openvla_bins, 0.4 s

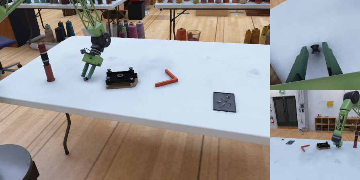R -283 -70 1366, -34 93 -14, -84 -24 49, 35. Base. Camera 653, -7 -85 -52

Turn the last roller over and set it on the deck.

128 135 132 128 128 128 72 128 128 128
